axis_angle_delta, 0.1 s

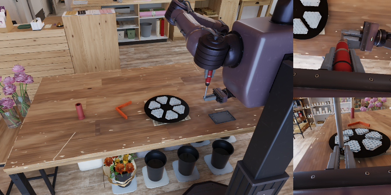R 451 -15 883, 0 99 -13, 100 0 0, 10. L 451 -7 1052, 0 0 -100, 0 -100 0, 29. Base. Camera -520 563 1644, 80 -16 -58, -20 -98 -1

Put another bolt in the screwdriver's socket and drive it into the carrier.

right position: 0.0 -0.1 -0.1; rotation: 0.93 -0.16 -0.34 0.1; gripper: 0.9
left position: 0.0 0.0 0.1; gripper: 0.0
